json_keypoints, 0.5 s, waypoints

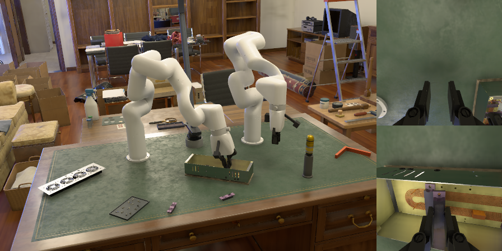R 398 57 70, 12 17 -98, -57 -80 -21, 15. L 381 315 150, 0 0 -100, 77 -63 0, 26. Camera 1867 -446 856, -91 20 -36, 24 97 -5
{"right": {"points": [383.7, 36.2, 187.3, 407.3, 70.9, 73.6, 387.8, 43.4, 66.4]}, "left": {"points": [381.1, 315.1, 270.2, 398.8, 300.4, 150.3, 363.5, 329.2, 150.2]}}

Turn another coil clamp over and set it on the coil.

{"right": {"points": [381.5, 33.8, 176.8, 403.0, 63.5, 62.1, 391.7, 47.6, 57.6]}, "left": {"points": [381.0, 314.1, 270.4, 399.0, 299.5, 150.5, 363.8, 328.4, 150.4]}}
